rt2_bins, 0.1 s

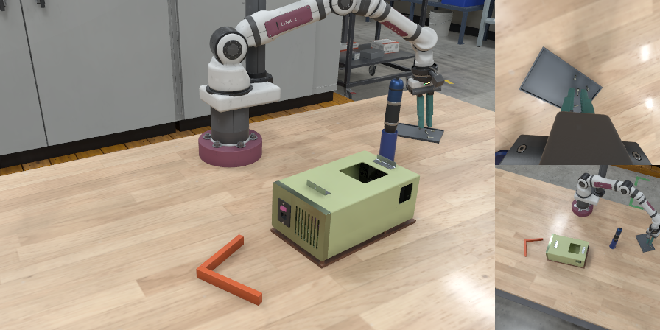R 156 560 33, 7 15 -99, 44 88 17, 12. Camera 1120 -579 583, -78 44 -44, 49 87 0

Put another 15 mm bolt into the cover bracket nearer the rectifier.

0 128 128 126 128 128 130 217
